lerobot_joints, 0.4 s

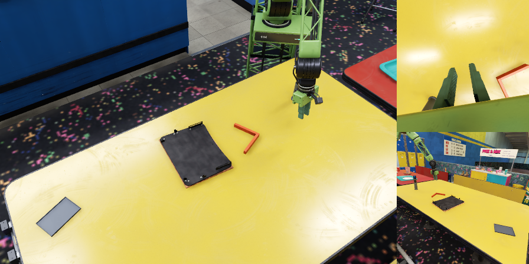R joints -8 41 104 11 27 -52, 869 135 909, 12 11 -99, 77 -64 2, 27. Torso joints 630. Base. Camera 1988 -98 1971, -66 -14 -73, -18 98 -3
{"j1.pos": -7.9, "j2.pos": 41.1, "j3.pos": 104.4, "j4.pos": 11.4, "j5.pos": 27.0, "j6.pos": -52.2, "grip.pos": 26, "t1.pos": 630.1, "forward.pos": 0.0, "left.pos": 0.0, "turn_left.pos": 0.0}

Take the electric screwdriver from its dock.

{"j1.pos": -8.9, "j2.pos": 33.3, "j3.pos": 112.1, "j4.pos": 9.1, "j5.pos": 26.1, "j6.pos": -57.4, "grip.pos": 43, "t1.pos": 630.0, "forward.pos": 0.2, "left.pos": -0.2, "turn_left.pos": 0.0}
